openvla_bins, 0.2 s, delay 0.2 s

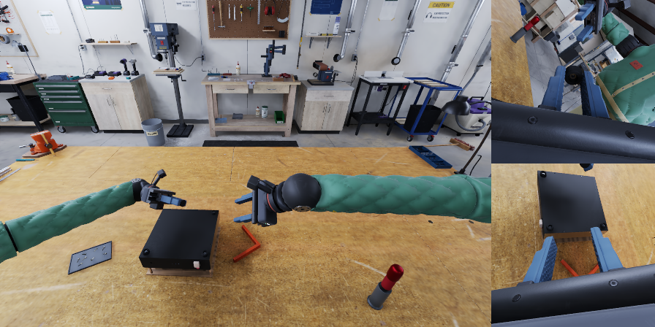R -19 137 620, -71 34 62, 4 -86 51, 45. L -225 133 723, 90 16 -41, -38 -20 -90, 21. Camera 1568, 0 -84 -54

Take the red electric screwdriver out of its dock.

164 138 125 113 142 124 112 117 130 143 148 114 154 1
